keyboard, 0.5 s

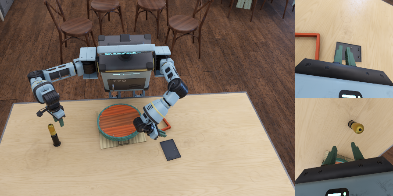R -492 1248 1008, 0 100 1, -77 -1 64, 44. L 140 1374 1025, 73 66 17, 25 -3 -97, 11. Base. Camera 1495, 2 71 70, 100 -3 0

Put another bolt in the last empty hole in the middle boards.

L> d63 f35 s69 i3 e7 l6
